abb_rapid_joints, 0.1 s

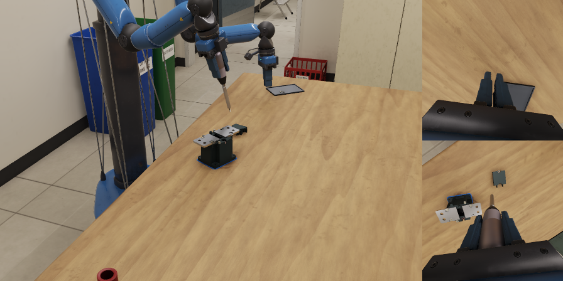R joints -16 32 90 16 -111 15, 590 -8 274, 8 28 -96, -16 95 27, 35. L joints 35 0 99 3 -95 29, 396 425 72, 10 1 -99, -89 45 -9, 10. Torso joints 736. Base. Camera 1642 -910 737, -69 56 -46, 64 77 -2
T_ROB_R: MoveAbsJ [-16.2,31.6,90.5,15.9,-111.4,14.9], vmax, fine, tool0;
T_ROB_R: g_MoveTo 34.9;
T_ROB_L: MoveAbsJ [34.9,0.4,99.4,2.9,-94.9,28.8], vmax, fine, tool0;
T_ROB_L: g_MoveTo 9.5;
Set_torso [735.8];
Set_base [0.0,0.0,0.0];

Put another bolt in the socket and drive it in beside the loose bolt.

T_ROB_R: MoveAbsJ [-16.6,39.2,77.7,8.1,-109.3,8.9], vmax, fine, tool0;
T_ROB_R: g_MoveTo 26.4;
T_ROB_L: MoveAbsJ [38.5,-0.2,97.0,-1.6,-83.7,18.8], vmax, fine, tool0;
T_ROB_L: g_MoveTo 9.8;
Set_base [0.0,0.1,0.0];
